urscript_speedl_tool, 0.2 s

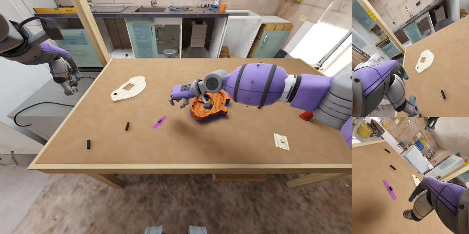R 7 401 413, -13 95 27, -96 -19 21, 14, tips 15 26 125, 15 68 125, 6 43 74, -10 40 66. L -290 213 298, 0 100 0, 35 0 -94, 30, tips 16 -15 107, 16 -78 108, 6 -44 74, -10 -40 66. Base. Head 0 50. Camera 1246, 0 77 64, 100 0 0

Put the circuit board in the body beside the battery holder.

speedl(in_tool([0.035, 0.039, 0.009, -0.20, -0.09, -0.64]), a=5) # right
rq_move(217) # right
set_thumb([0.000, 0.000, 0.000]) # right
set_index([0.000, 0.000, 0.000]) # right
set_middle([0.000, 0.000, 0.000]) # right
set_ring([0.000, 0.000, 0.000]) # right
speedl(in_tool([0.000, 0.000, 0.000, 0.00, 0.00, 0.00]), a=5) # left
rq_move(175) # left
set_thumb([0.000, 0.000, 0.000]) # left
set_index([0.000, 0.000, 0.000]) # left
set_middle([0.000, 0.000, 0.000]) # left
set_ring([0.000, 0.000, 0.000]) # left
set_base([0.000, 0.000, 0.00])
set_head([0.00, 0.00])
